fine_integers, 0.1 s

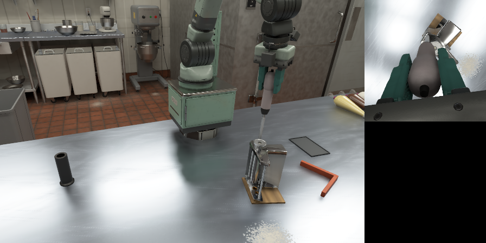R 410 28 352, -8 12 -99, 88 47 -2, 35. Camera 975 -466 579, -84 32 -44, 35 94 1
41020,2849,35210,-15496,-25735,-939,3514

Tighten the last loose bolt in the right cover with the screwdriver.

41047,2990,35211,-15541,-25826,-972,109
